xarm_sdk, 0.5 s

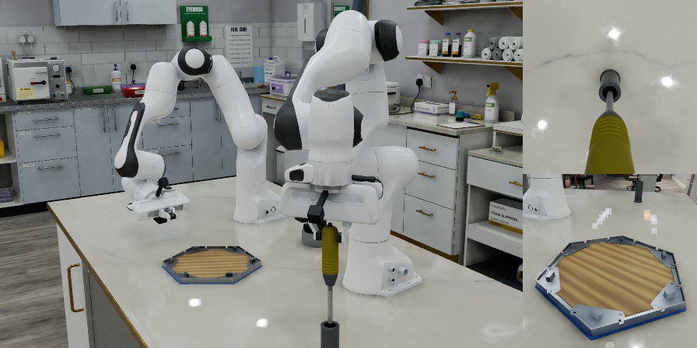R 430 -213 106, -20 95 -25, 98 21 0, 2. L 401 675 298, 3 3 -100, 64 -77 -1, 34. Camera 1062 1658 707, -45 -86 -23, -89 46 -2
right.set_servo_cartesian([429.7, -212.7, 105.7, 179.4, -75.2, 102.8])
right.set_gripper_position(18)
left.set_servo_cartesian([401.5, 674.7, 298.2, -179.6, -2.2, 39.8])
left.set_gripper_position(361)

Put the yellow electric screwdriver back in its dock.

right.set_servo_cartesian([429.7, -212.8, 105.7, 179.2, -75.1, 103.0])
right.set_gripper_position(0)
left.set_servo_cartesian([401.0, 674.4, 236.9, -179.6, -2.2, 39.8])
left.set_gripper_position(288)
